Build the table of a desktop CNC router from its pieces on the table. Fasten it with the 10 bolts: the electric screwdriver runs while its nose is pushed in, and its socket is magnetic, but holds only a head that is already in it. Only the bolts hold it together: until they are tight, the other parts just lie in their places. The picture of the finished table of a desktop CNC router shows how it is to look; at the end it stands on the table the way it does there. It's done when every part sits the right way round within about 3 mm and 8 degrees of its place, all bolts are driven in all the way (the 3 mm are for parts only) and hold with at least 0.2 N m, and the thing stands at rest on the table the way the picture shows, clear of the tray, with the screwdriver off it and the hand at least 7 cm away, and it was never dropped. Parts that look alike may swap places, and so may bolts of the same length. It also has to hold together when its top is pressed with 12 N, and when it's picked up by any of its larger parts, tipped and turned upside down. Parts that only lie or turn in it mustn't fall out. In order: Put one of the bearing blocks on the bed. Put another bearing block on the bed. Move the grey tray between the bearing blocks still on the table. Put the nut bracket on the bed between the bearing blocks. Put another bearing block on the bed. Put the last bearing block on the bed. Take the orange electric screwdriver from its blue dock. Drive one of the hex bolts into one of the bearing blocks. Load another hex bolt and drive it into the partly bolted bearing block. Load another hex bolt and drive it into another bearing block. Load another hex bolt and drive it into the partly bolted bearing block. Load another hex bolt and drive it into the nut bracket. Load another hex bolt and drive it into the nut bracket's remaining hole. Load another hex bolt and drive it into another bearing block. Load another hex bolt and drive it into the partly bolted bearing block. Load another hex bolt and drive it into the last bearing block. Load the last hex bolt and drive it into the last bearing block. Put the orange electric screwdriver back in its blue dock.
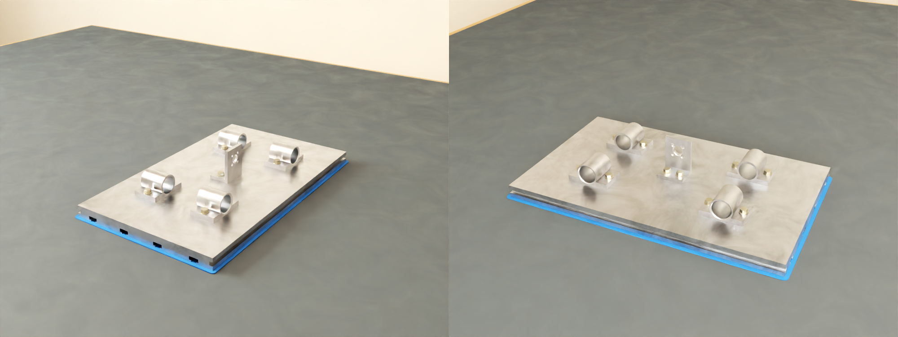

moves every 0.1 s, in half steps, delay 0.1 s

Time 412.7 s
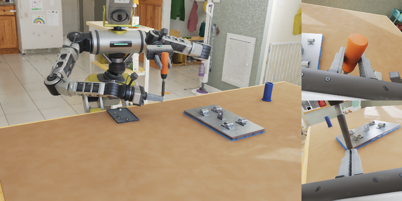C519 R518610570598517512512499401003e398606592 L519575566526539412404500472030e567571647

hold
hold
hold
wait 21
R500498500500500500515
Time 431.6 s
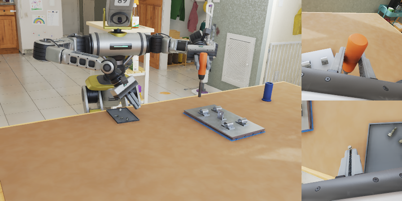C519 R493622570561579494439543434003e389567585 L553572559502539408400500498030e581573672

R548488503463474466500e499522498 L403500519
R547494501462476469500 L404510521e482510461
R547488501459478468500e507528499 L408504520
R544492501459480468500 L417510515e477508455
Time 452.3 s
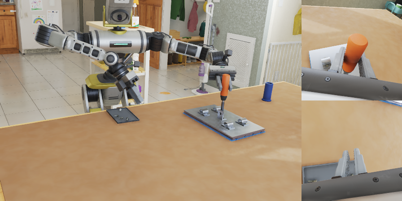C519 R494614565556580480554446435012e394550586 L580592556501538408400501499030e582582678

R473510466477474544500 L502520499
R473512466479472545500
R474512467482472545500 L502520499
R477514467483472547500
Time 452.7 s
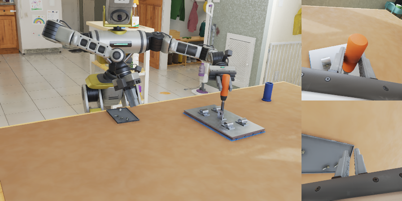C519 R488616558533591474580459457012e402546586 L580592556501538408400500499030e582582678

R479516468488474546500
R482520474490476542500e552496504 L500520497
R484524480493478536500
R489524483496482527500
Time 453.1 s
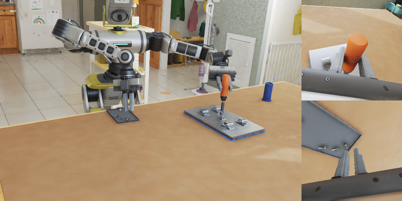C519 R483619551507595468597486479012e413545587 L580593556501538408400500499030e582582678

R494524489497488518500
R498516494497496510500
R502510499 L500518500
hold
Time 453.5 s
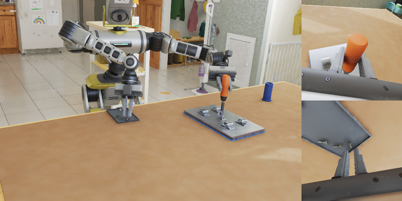C519 R481624549496594466599500488012e419547587 L580593556501539408400500499030e582582678

hold
L499520498
hold
hold
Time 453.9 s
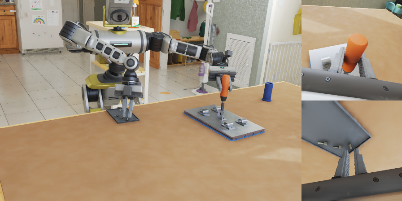C519 R481624549496594466599500488012e419547587 L580593556501538408400500499030e582582678

hold
hold
hold
hold
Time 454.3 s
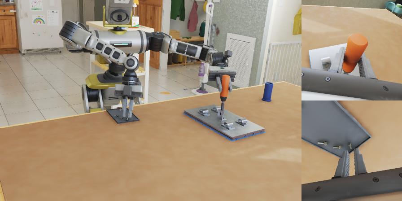C519 R481624549496594466599500488012e419547587 L580593556501538408400500499030e582582678

L502518499
L500520500
hold
hold
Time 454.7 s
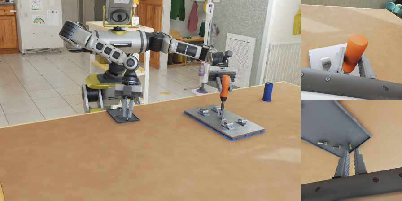C519 R481624549496594466599500488012e419547587 L580593556501538408400500499030e582582678

L499518498
hold
hold
hold
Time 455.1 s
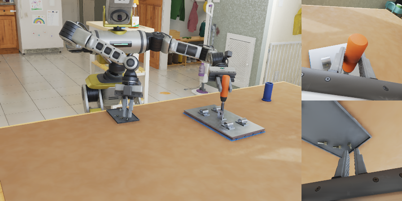C519 R481624549496594466599500488012e419547587 L580593556501538408400500499030e582582678

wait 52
R499504498 L500508500
R499508498 L500496500
R500512500 L501474502
R500512500 L498452504
R500508500 L491426505
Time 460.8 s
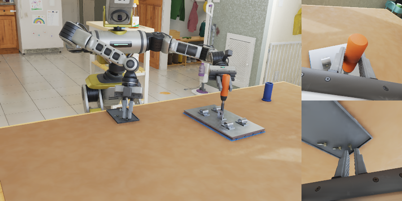C519 R481626549496594466599500488012e419548587 L580592556501539408400500499030e582581678

R500508500 L480430503
R500508500 L461442503
R500506500500500500488 L441452506
L423470513
